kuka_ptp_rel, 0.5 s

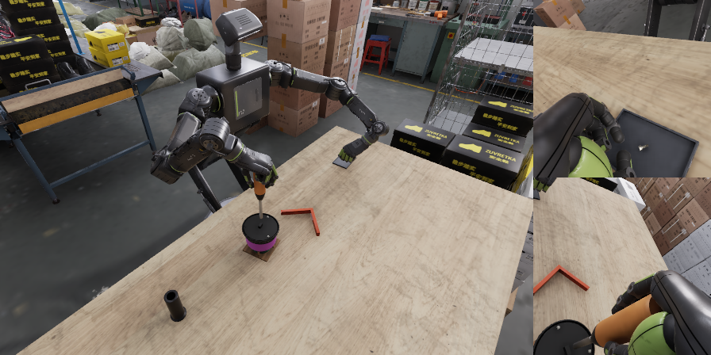R joints 62 57 -22 90 91 -98 -24, 486 -343 312, 0 4 -100, 64 77 3, 28, tips 14 24 124, 24 67 125, 6 67 125, -10 43 56, -21 41 51. L joints 73 43 -93 55 -61 93 72, 449 317 20, -18 10 -98, 51 86 0, 2, tips 18 -34 106, 18 -60 108, 6 -43 74, -10 -40 66, -21 -39 60. Torso joints 383. Base. Camera 950 -818 884, -52 57 -64, 74 67 -1

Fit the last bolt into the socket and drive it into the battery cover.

R: PTP_REL {A1 -0.01, A2 0.02, A3 0.02, A4 0.06, A5 0.02, A6 0.00, A7 0.03}
R: GRIP(13.1)
L: PTP_REL {A1 -0.23, A2 4.51, A3 1.48, A4 4.61, A5 1.68, A6 -4.24, A7 5.81}
L: GRIP(2.2)
